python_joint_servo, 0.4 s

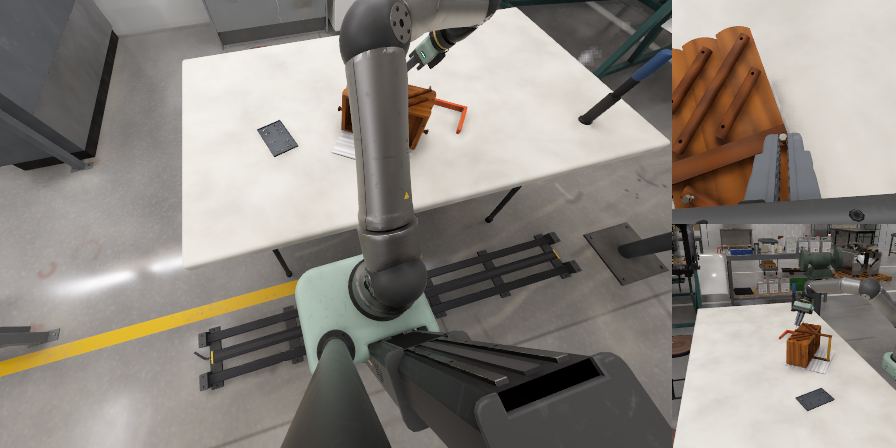R joints -3 46 -64 84 75 86 72, 600 -252 194, 44 36 -83, 62 -79 -1, 6. Torso joints 396. Base. Camera -11 134 624, 39 -11 -91, -28 -96 0
arm.servo_j([-0.047, 0.808, -1.121, 1.466, 1.317, 1.501, 1.256])
arm.gripper.move(0.006)
torso.move(0.396)
base.move(0.000, 0.000, 0.000)

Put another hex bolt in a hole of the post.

arm.servo_j([-0.053, 0.814, -1.114, 1.465, 1.324, 1.490, 1.262])
arm.gripper.move(0.000)
